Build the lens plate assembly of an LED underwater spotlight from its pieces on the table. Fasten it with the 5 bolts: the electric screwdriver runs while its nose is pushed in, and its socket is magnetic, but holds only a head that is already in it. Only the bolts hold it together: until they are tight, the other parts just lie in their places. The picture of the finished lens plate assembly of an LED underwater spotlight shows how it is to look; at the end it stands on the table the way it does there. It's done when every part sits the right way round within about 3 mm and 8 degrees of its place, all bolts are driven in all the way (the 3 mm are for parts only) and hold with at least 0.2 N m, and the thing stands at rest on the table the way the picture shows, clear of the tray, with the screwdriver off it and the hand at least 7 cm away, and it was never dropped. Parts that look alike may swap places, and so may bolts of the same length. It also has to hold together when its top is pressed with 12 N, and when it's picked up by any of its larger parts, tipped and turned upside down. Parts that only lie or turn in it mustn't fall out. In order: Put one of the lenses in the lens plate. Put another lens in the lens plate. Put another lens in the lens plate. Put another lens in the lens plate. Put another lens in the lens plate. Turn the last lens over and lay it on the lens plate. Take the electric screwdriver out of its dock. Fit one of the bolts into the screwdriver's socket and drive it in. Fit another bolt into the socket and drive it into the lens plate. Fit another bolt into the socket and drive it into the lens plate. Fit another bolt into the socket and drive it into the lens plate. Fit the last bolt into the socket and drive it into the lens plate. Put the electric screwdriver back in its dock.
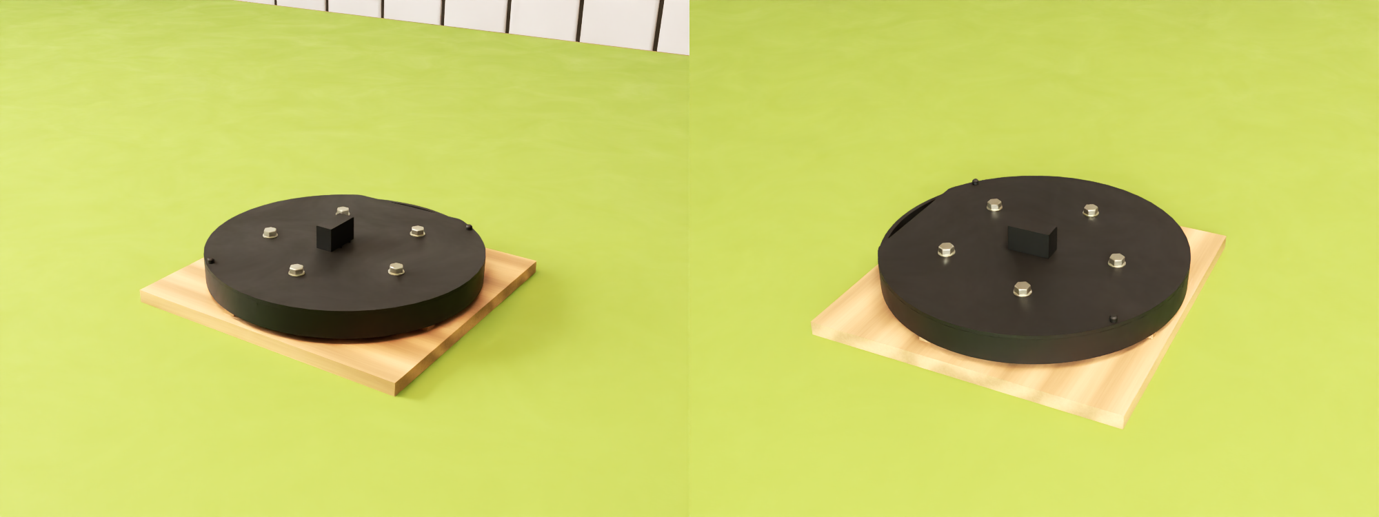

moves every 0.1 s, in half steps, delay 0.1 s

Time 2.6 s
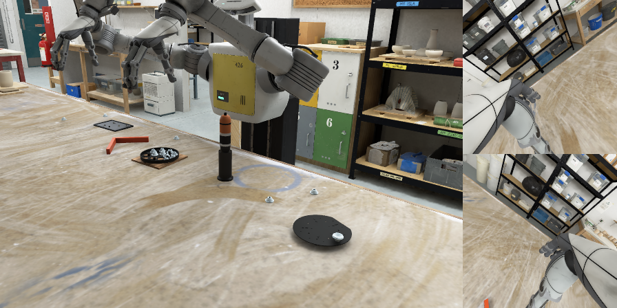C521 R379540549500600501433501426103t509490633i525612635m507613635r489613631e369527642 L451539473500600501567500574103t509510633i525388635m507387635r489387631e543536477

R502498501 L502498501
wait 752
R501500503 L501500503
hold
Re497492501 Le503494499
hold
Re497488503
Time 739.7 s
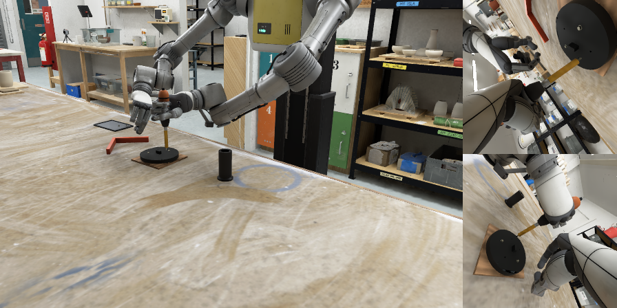C521 R421596548474590465533474409000t518539622i519563624m507547580r489543571e431551674 L443576518470507405595496470000t522436615i522459573m506460572r490463566e545536509

R487500516508534486500 L504508500
R486500518508534486500 L504502502
R488500519510534487500
R487500521510534487500 Lm501490492
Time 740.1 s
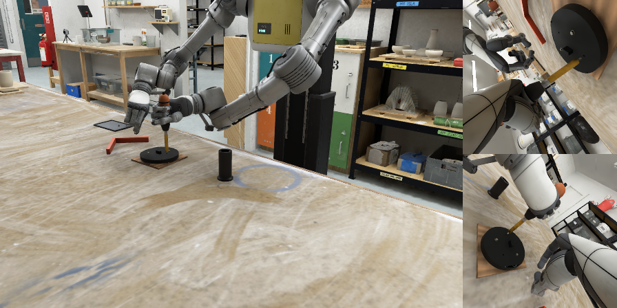C521 R418597551478595476508478403000t518539622i519563624m507547580r489543571e437557674 L443578518470507405595496470000t522436615i522459573m506460572r490463566e545537509

R486498522507534488500
R487498525507534488500
R488498528507534488500 L503496499500500500500
R487498527507534488500
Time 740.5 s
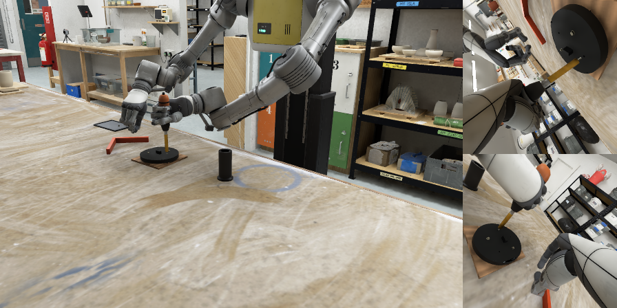C521 R415597557483598487482484403000t518539622i519563624m507547580r489543571e442562674 L443578518470507405595496470000t522436615i522459573m506460572r490463566e545537509

R487500527507534488500e525522491
R488500528506532490500
R490498528506532492500 Lm500490492
R492496529506530492500
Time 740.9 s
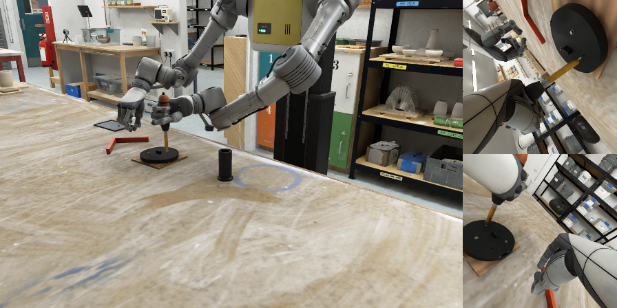C521 R412598563490599494458491410000t518539622i519563624m507547580r489543571e447566673 L443578518470506405595496470000t522436615i522459573m506460572r490463566e545537509

R493496527504526491500
R492496525503522493500 Lm499491491
R495498522504520495500
R497498518504518495500
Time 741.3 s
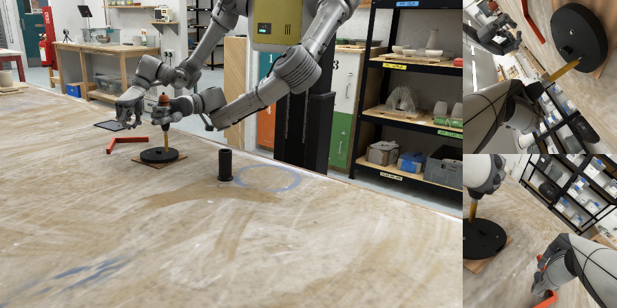C521 R410597569496600498442496419000t518539622i519563624m507547580r489543571e450567674 L443578518470506405595496470000t522436615i522459573m506460572r490463566e545537509

R498498516504516495500 L504498502
R496498514503512497500
R498498510502510496500
R500498506501508498500
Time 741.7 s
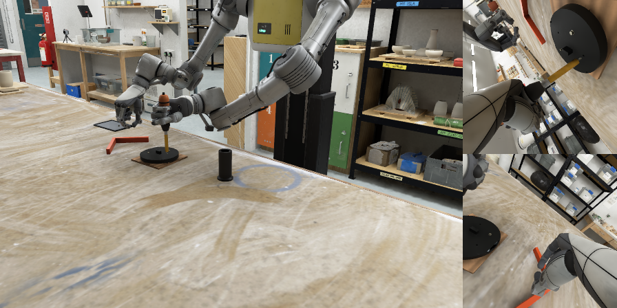C521 R409598572499600500433499425000t518539622i519563624m507547580r489543571e451568673 L443578518470506405595496470000t522436615i522459573m506460572r490463566e545537509

Li501492488
Lm500490492
R502496501
hold
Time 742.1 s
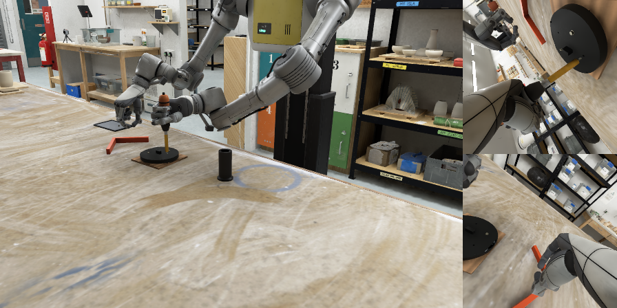C521 R409598572500600500431500427000t518539622i519563624m507547580r489543571e451569673 L443578518470506405595496470000t522436615i522459573m506460572r490463566e545537509

hold
hold
hold
hold
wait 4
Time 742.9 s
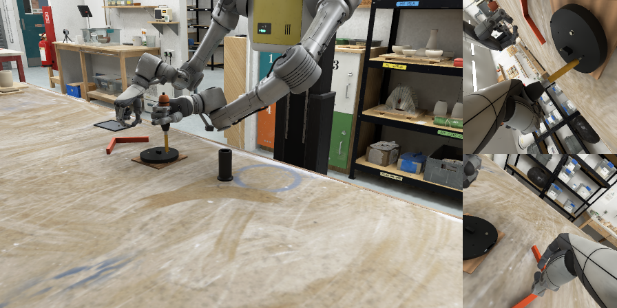C521 R409597572500600500431500427000t518539622i519563624m507547580r489543571e451569673 L443578518470506405595496470000t522436615i522459573m506460572r490463566e545537509

hold
hold
hold
Li500492488m501491491
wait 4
Lm500490492
hold
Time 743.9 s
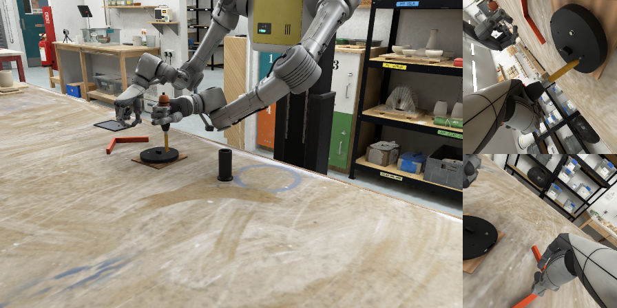C521 R409597572500600500431500427000t518539622i519563624m507547580r489543571e451569673 L443578518470506405595496470000t522436615i521459573m506460572r490463566e545537509

hold
hold
hold
hold
hold
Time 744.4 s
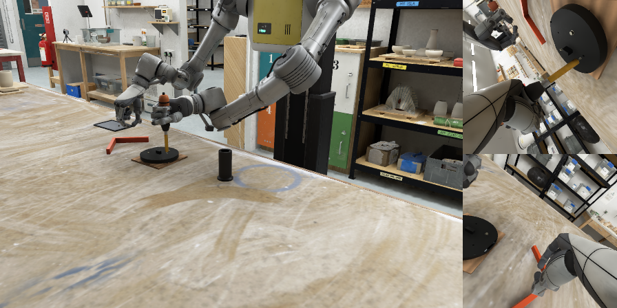C521 R409597572500600500431500427000t518539622i519563624m507547580r489543571e451569673 L443578518470506405595496470000t522436615i521459573m506460572r490463566e545537509

Lm499491492
hold
hold
hold
hold
Li501492487
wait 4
Lm500491491
hold
hold
Lm501490492
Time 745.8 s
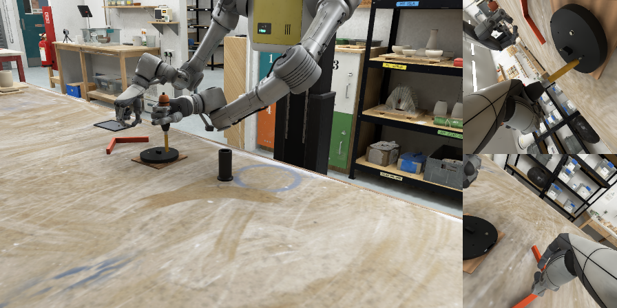C521 R409597572500600500431500427000t518539622i519563624m507547580r489543571e451569673 L443578518470506405595496470000t522436615i522459573m506460572r490463566e545537509

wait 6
Lm499491491
hold
hold
hold
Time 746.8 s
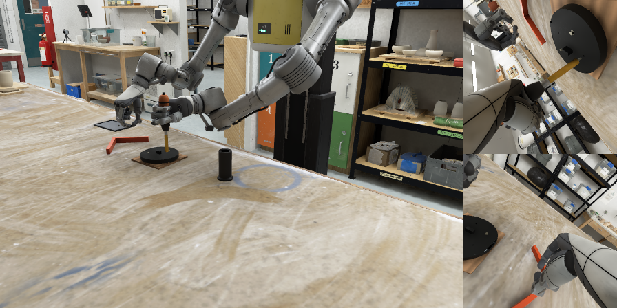C521 R409597572500600500431500427000t518539622i519563624m507547580r489543571e451569673 L443578518470506405595496470000t522436615i522459573m506460572r490463566e545537509

Li501492488
Lm500490492
hold
L502500501
L504502502
L504502502e495498502
L502502501
hold
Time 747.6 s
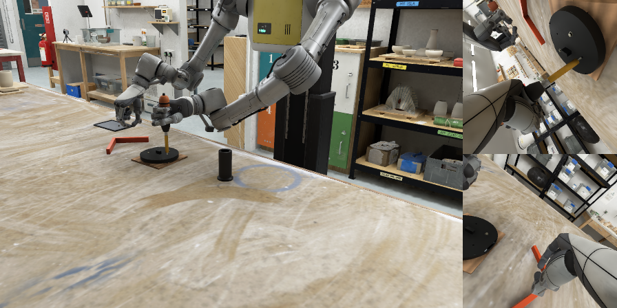C521 R409597572500600500431500427000t518539622i519563624m507547580r489543571e451568673 L443579518470506405595496470000t522436615i522459573m506460572r490463566e544537510

L503502499
hold
hold
L504498500
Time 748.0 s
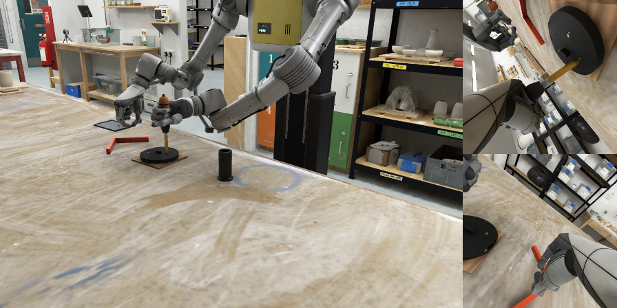C521 R409597572500600500431500427000t518539622i519563624m507547580r489543571e451568673 L443580518470507405595496470000t522436615i522459573m506460572r490463566e545537510

L504498502
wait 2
L502496501
L500496500
L501498498
L503498497m501491491
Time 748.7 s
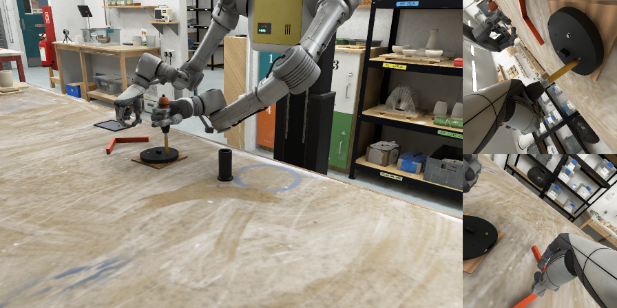C521 R409597572500600500431500427000t518539622i519563624m507547580r489543571e451568673 L443580518470506405595496470000t522436615i522459573m506460572r490463566e544537510

L504498500i500492488
hold
L504498502
hold
Lm500490492
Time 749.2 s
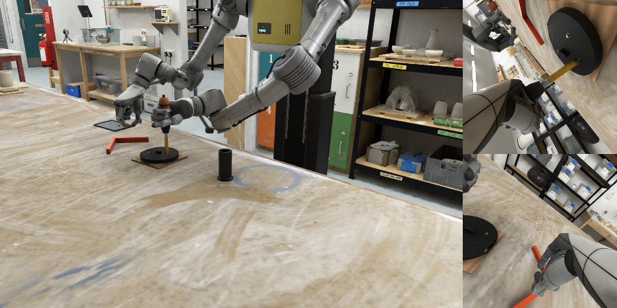C521 R409597572500600500431500427000t518539622i519563624m507547580r489543571e451568673 L443580518470506405595496470000t522436615i521459573m506460572r490463566e545538510

hold
L502500501
hold
hold
hold
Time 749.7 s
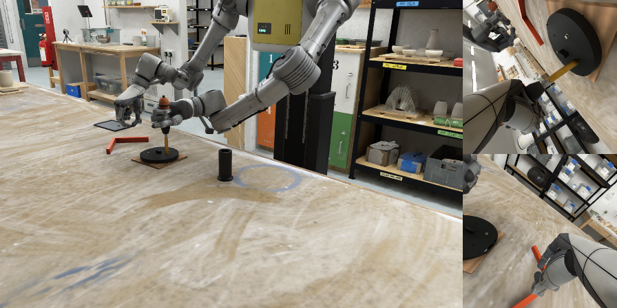C521 R409597572500600500431500427000t518539622i519563624m507547580r489543571e451568673 L443580518470506405595496470000t522436615i521459573m506460572r490463566e545538510

Lm499490492
Lr499492494
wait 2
Lm500491491r499492493
hold
L504500500i501492487
L504502502
L504504502
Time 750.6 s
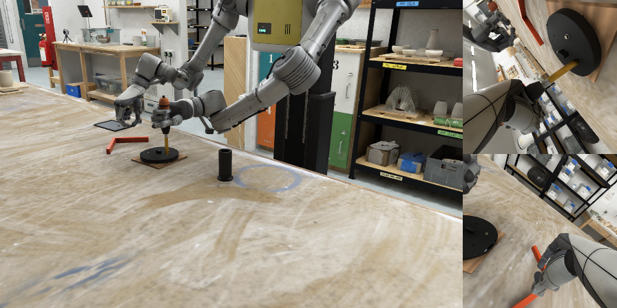C521 R409597572500600500431500427000t518539622i519563624m507547580r489543571e451568673 L443581518470506405595496470000t522436615i522459573m506460572r489463566e545538510

L504508500
L503510499
hold
L504508502
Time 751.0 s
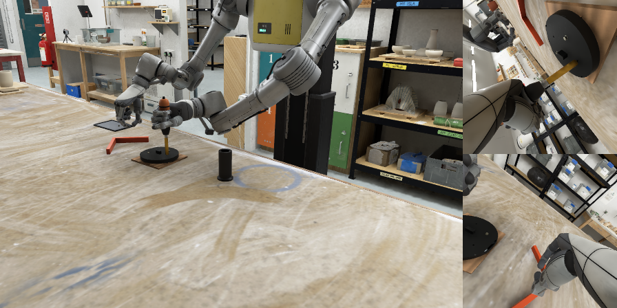C521 R409597572500600500431500427000t518539622i519563624m507547580r489543571e451568673 L443582518470507405595496470000t522436615i521459573m506460572r489463566e545539511

L504508502m501490492
L504508502
L504508502
L504508502
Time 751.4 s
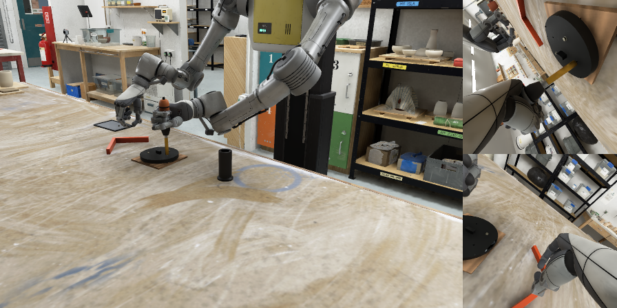C521 R409597572500600500431500427000t518539622i519563624m507547580r489543571e451568673 L443582518470508405595496470000t522436615i521459573m506460572r489463566e545539511

L504510502r500492493
hold
hold
L503510503
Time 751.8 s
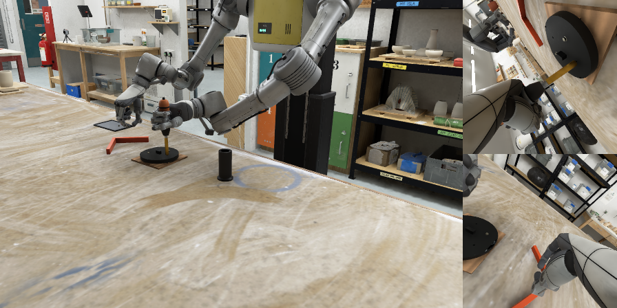C521 R409597572500600500431500427000t518539622i519563624m507547580r489543571e451568673 L443582518470508405595496470000t522436615i521459573m506460572r490463566e545539510

hold
hold
hold
hold
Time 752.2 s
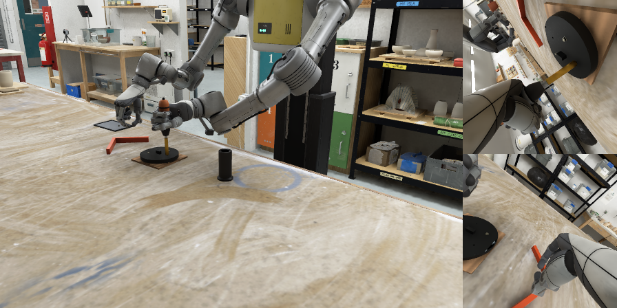C521 R409597572500600500431500427000t518539622i519563624m507547580r489543571e451568673 L443582518470509405595496470000t522436615i521459573m506460572r490463566e545539511

Lm500491491
hold
hold
hold
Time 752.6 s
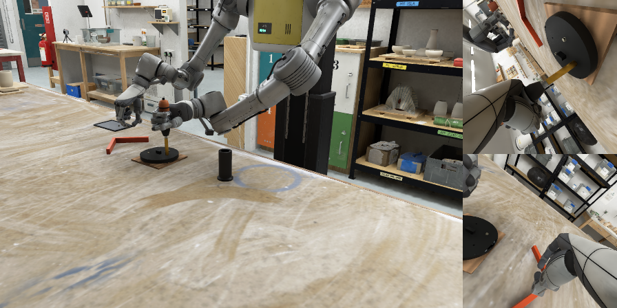C521 R409597572500600500431500427000t518539622i519563624m507547580r489543571e451568673 L443582518470508405595496470000t522436615i521459573m506460572r490463566e545539511

hold
hold
hold
Li501492488
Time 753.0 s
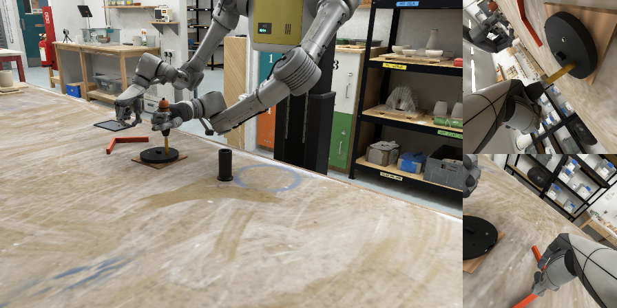C521 R409597572500600500431500427000t518539622i519563624m507547580r489543571e451568673 L443583518470508405595496470000t522436615i521459573m506460572r490463566e545539511

hold
L504508502m500490492
hold
hold
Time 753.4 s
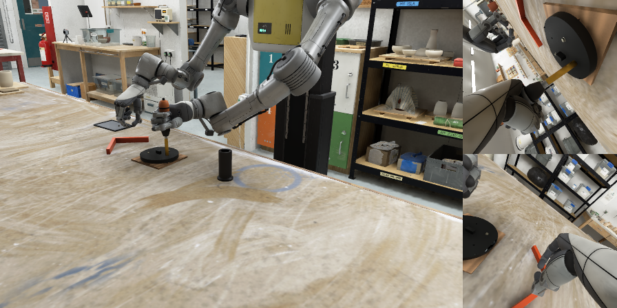C521 R409597572500600500431500427000t518539622i519563624m507547580r489543571e451568673 L443583518470508405595496470000t522436615i522459573m506460572r490463566e545539511

hold
hold
hold
hold
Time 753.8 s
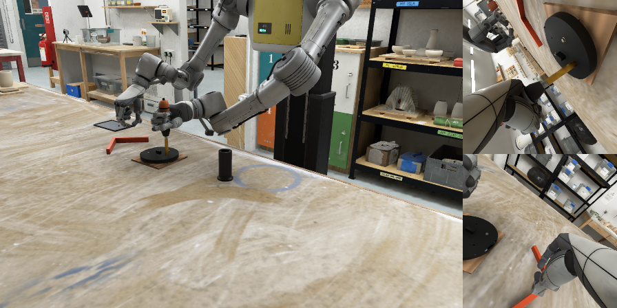C521 R409597572500600500431500427000t518539622i519563624m507547580r489543571e451568673 L443583518470508405595496470000t522436615i522459573m506460572r490463566e545539511

hold
hold
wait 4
L504502502
L504500502
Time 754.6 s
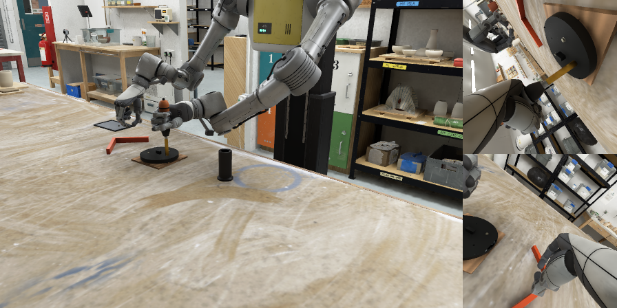C521 R409597572500600500431500427000t518539622i519563624m507547580r489543571e451568673 L443583518470508405595496470000t522436615i522459573m506460572r490463566e545539511

L503498499498500499500
L502498496503500499500
L498502488512500496500e499490491
L496508479520500493500
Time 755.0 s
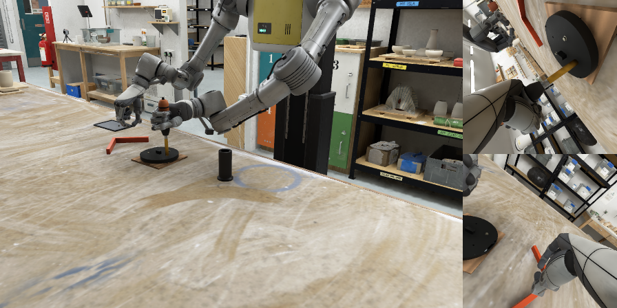C521 R409597572500600500431500427000t518539622i519563624m507547580r489543571e451569673 L443582517470511405595496470000t522436615i522459573m506460572r490463566e545538509

L496514474527500492500
L495518472530500491500
L495520472532500492500
L494522474532500492500e508484486
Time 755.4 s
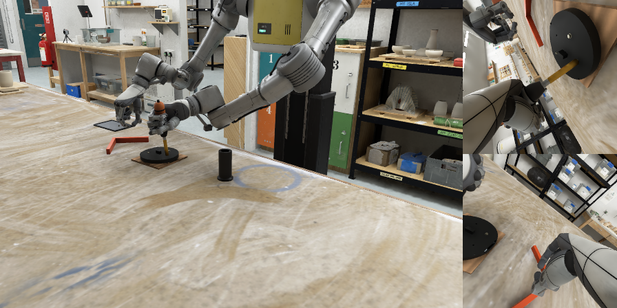C521 R409597572500600500431500427000t518539622i519563624m507547580r489543571e451569673 L441586512472531409595496469000t522436615i522459573m506460572r490463566e548535506

L495522476530500491500
L496516479527500492500r499492493
L499504487518500494500
L502488494507500499500
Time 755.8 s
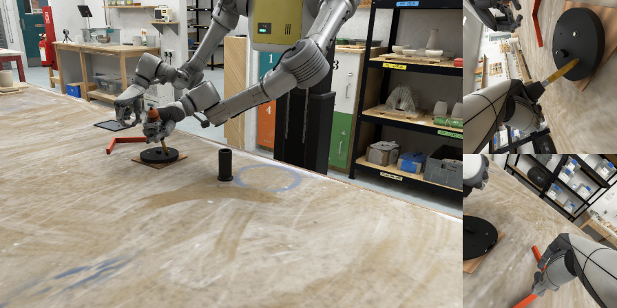C521 R409598572500600501431500427000t518539622i519563624m507547580r489543571e451568673 L440591507475551418595496469000t522436615i522459573m506460572r490463566e549532503

L502470501499502502500
R504498502 L502458505494502504500
L506446511487500505500e490480492
L509440519480498507500
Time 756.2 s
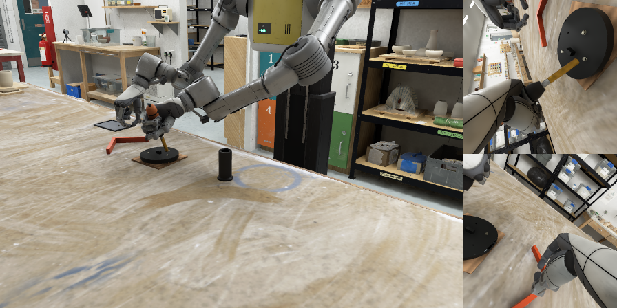C521 R409598572500600500431500427000t518539622i519563624m507547580r489543571e452569673 L440585507474549417595497468000t522436615i522459573m506460572r490463566e550529501

L509438521475498507500
L508442523473500508500
L510448524475500509500
L509458521477500508500e482492506
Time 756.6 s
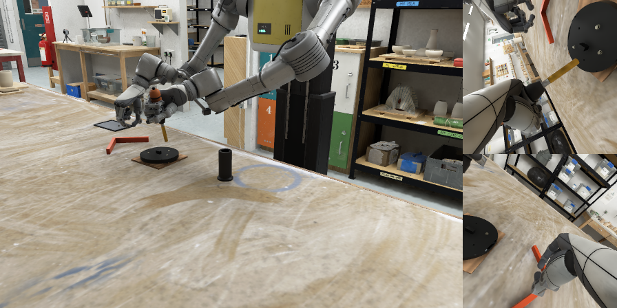C521 R409598572500600500431500427000t518539622i519563624m507547580r489543571e451569673 L441573511471532410595496468000t522436615i522459573m506460572r490463566e548527501

L506468516482498506500
L504476510488498504500
hold
hold
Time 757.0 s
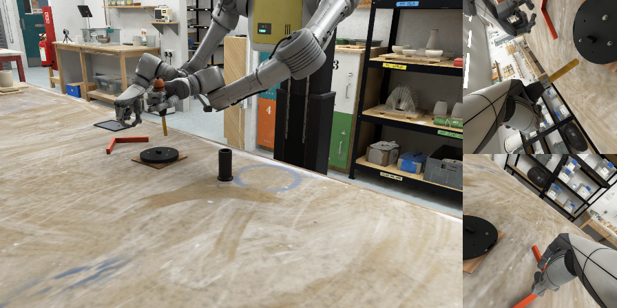C521 R409598572500600500431500427000t518539622i519563624m507547580r489543571e451569673 L442567514471520407595496469000t522436615i522459573m506460572r490463566e545526502

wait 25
Li500492488
hold
hold
hold
hold
hold
hold
hold
hold
hold
Lr500492493
hold
hold
hold
hold
Li501492488
Lr499492493
hold
hold
hold
hold
hold
hold
Lm499491491
hold
hold
hold
hold
Lm500490491
hold
hold
hold
hold
Ri500499500
R501496503502498501500 L502490501m501490492
R498496504502494501500 L498480504500500500500
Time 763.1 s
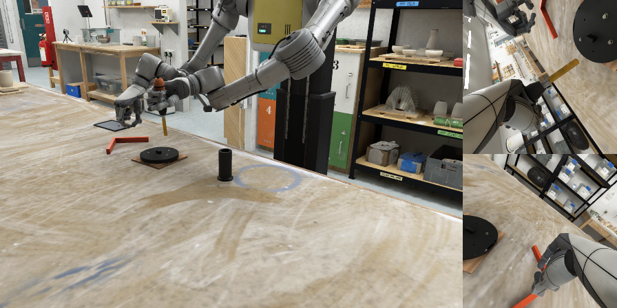C521 R409598572500600501431500427000t518539622i519563624m507547580r489543571e451569673 L442567514471520406595496470000t522436615i522459573m506460572r490463566e545526502

R496494505504490502500 L493466506497502501500
R494492508505484504500 L490456509497502503500
R492488510507478505500 L485440511495502502500e479470498
R491488511507474505500 L481430514495502502500
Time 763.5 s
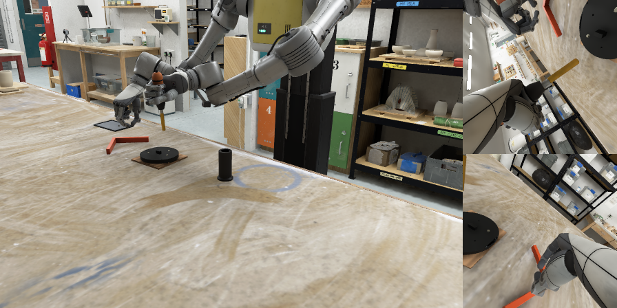C521 R407597574497600504438501421000t518539622i519563624m507547580r489543571e447565676 L440560515470517406595496469000t522436615i522459573m506460572r490463566e543522502

R488486514508470506500 L480424516492502503500
R488486514508466506500 L484426517492502503500e476464501
R486484514508464506500 L485428515495502502500m499490491
R485482515508464508500 L488436512495500502500
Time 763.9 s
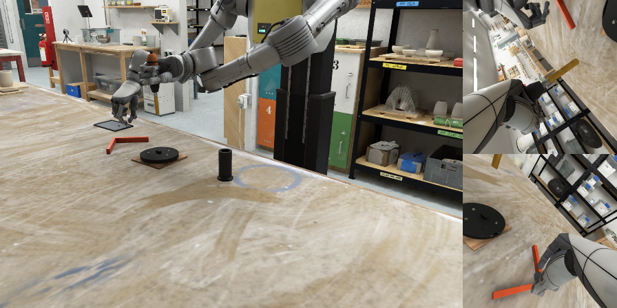C521 R404594577492599509458504409000t518539622i519563624m507547580r489543571e439557680 L435544518468511406594496467000t522436615i522459573m506460572r490463566e538515501

R485482515510466508500 L491446511495500502500
R486482514510466506500 L492450510497502503500e485472500
R485484515510466506500 L492458508497502501500
R486484518508464506500 L495466507497500501500
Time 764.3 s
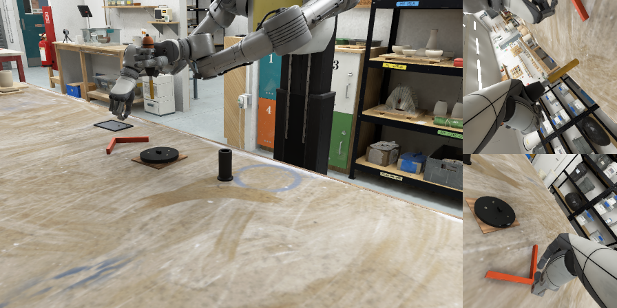C521 R400591580484598513481509402000t518539622i519563624m507547580r489543571e431548684 L432533520467508406594496467000t522436615i522459573m506460572r490463566e535509501

R486482518508464506500 L498472506497500501500
R487484516510466506500 L498478504
R488484514510466506500 L499486502
R489482515510466506500 Lm500490492
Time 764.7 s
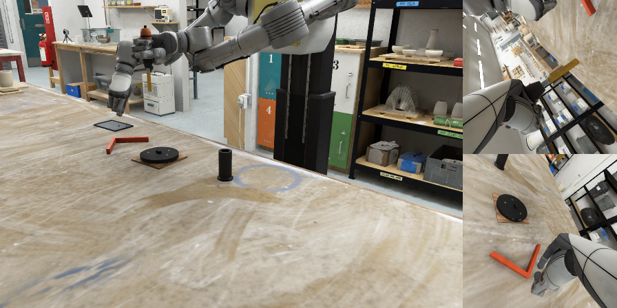C521 R397589584475596514506516402000t518539622i519563624m507547580r489543571e425539686 L431529521467506406594496467000t522436615i522459573m506460572r490463566e534507502

R489482517510466506500
R489482517510464506500
R487484516508464508500
R485484515508466508500
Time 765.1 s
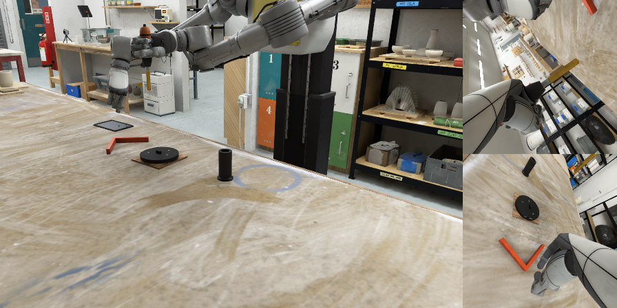C521 R393585587466593513530524408000t518539622i519563624m507547580r489543571e421530687 L431528521467506406594496467000t522436615i522459573m506460572r490463566e534507502

R486488518510466506500
R486488518511464505500
R486494522508464501500
R487500527508466497500
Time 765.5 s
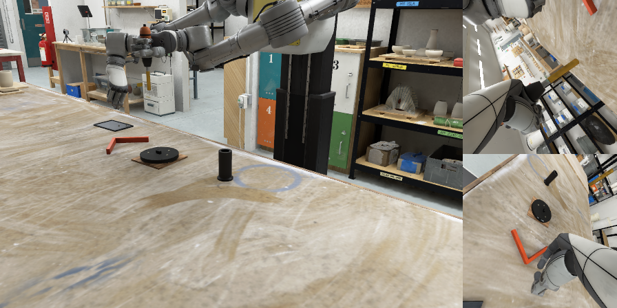C521 R389583591459591509552531420000t518539622i519563624m507547580r489543571e417523688 L431528521467506406594496467000t522436615i522459573m506460572r490463566e534507502

R489508532508466492500
R491512537506466490500 Lm501491491
R491516537505466487500
R491518537505466487500
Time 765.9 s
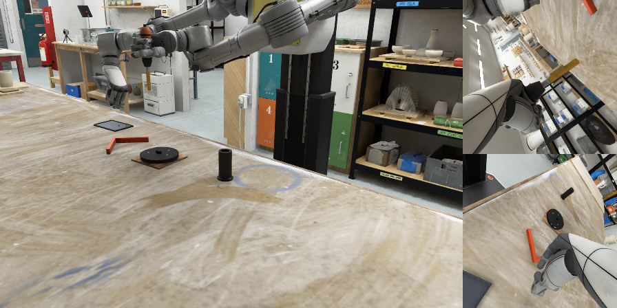C521 R386586598463593504571531437000t518539622i519563624m507547580r489543571e416519689 L431528521467506406594496467000t522436615i522459573m506460572r490463566e534507502

R492516536505466487500
R493518536505466487500
R495518537505466487500 Lm500490492
R493518536507466488500
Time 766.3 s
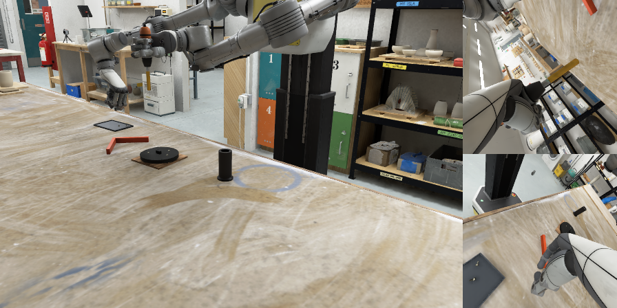C521 R384590605471596498587525458000t518539622i519563624m507547580r489543571e415519687 L431528521467506406594496467000t522436615i522459573m506460572r490463566e534507502

R493516536507466488500
R496516535506466485500
R496516535505466487500
R492518536507466488500 Lm499490492
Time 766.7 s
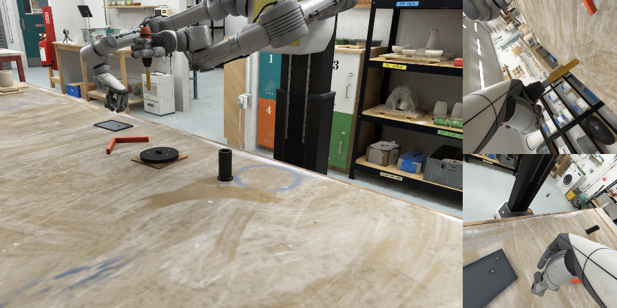C521 R383594613482598496597517483000t518539622i519563624m507547580r489543571e414520683 L431528521467506406594496467000t522436615i522459573m506460572r490463566e534507502

R492518536507466488500 Li500492488
R493518532506468490500
R492516529506470492500
R491514527506472492500
